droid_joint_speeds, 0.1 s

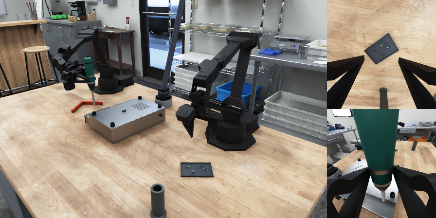R joints 28 22 84 74 76 77, 397 -71 235, -31 89 -32, 95 32 0, 37. L joints -6 -16 125 -1 69 -1, 322 499 130, 2 2 -100, -8 100 2, 64. Camera 943 953 587, -64 -65 -41, -71 71 -2

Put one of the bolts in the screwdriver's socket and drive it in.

[0.00, 0.00, 0.00, 0.00, 0.00, 0.00, 0.59, -0.07, 0.05, 0.16, 0.07, -0.19, 0.01, 0.09]
